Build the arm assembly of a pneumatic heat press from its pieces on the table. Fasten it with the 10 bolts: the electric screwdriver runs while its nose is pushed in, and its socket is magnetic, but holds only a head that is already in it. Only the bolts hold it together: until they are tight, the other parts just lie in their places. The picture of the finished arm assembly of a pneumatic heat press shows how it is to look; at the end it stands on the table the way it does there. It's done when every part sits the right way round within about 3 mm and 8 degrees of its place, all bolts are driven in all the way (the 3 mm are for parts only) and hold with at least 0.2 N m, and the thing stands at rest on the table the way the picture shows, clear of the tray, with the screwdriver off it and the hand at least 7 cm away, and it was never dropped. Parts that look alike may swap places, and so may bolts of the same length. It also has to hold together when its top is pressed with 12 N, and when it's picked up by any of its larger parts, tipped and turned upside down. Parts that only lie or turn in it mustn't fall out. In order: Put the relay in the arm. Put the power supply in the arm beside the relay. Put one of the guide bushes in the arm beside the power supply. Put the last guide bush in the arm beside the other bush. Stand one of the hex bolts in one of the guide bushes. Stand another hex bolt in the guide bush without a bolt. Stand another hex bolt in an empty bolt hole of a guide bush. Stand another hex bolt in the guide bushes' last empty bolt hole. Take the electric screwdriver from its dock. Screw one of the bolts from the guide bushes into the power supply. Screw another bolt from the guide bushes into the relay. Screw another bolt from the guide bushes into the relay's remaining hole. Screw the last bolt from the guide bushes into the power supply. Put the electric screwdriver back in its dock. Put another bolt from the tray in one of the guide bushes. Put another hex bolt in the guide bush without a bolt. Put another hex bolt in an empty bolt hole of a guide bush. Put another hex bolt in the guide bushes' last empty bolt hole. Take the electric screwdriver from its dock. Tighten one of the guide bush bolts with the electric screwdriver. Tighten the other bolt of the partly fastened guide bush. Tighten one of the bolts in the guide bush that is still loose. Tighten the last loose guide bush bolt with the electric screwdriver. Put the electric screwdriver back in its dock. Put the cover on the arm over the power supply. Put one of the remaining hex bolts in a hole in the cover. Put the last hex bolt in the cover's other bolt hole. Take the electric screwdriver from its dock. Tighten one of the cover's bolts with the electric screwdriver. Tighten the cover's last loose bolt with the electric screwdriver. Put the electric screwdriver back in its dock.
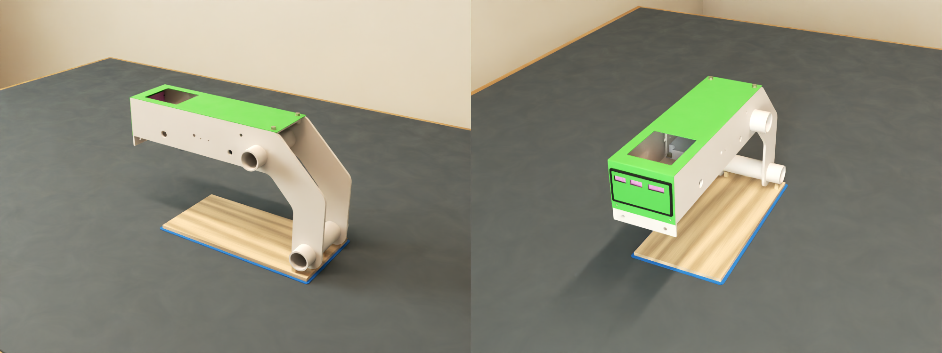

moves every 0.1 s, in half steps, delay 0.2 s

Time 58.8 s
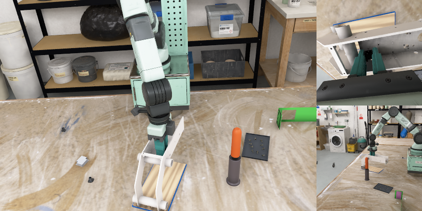C532 R491669443500600500534500594019e476549494

R502512498
R500510500498500498500
R500508500
R500508500500500500500
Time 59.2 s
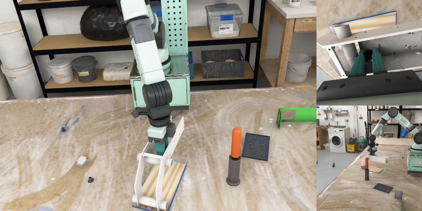C532 R491671442501600500534500594019e476550493

R502506500
R500504500
R500504500
R500504500
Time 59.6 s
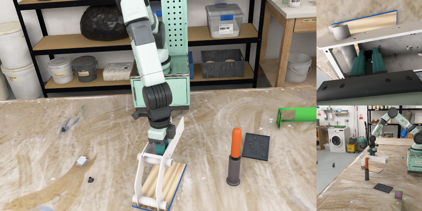C532 R491672442501600500534500594019e476551493

R500504500
R500504498
R500504500
R500504500
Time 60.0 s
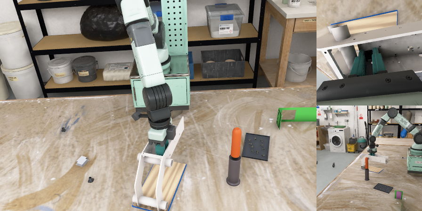C532 R491673442501600500534500594019e476552492

R500500500
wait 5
R500500500500500500515
R500500500500500500505
hold
hold
